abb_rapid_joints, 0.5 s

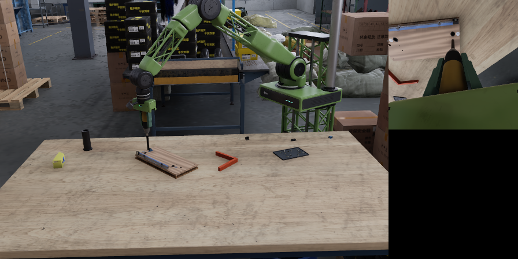R joints -1 53 83 -1 46 158, 985 7 161, -4 -2 -100, 40 -92 1, 34. Torso joints 700. Base. Camera 1654 1705 845, -45 -82 -37, -87 49 -3
MoveAbsJ [-0.7,52.9,82.5,-1.2,46.3,158.3], vmax, fine, tool0;
g_MoveTo 33.7;
Set_torso [699.7];
Set_base [0.0,0.0,0.0];

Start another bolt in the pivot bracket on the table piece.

MoveAbsJ [-0.8,51.5,82.5,-1.6,48.3,157.5], vmax, fine, tool0;
g_MoveTo 23.1;
Set_base [-0.2,0.1,0.0];
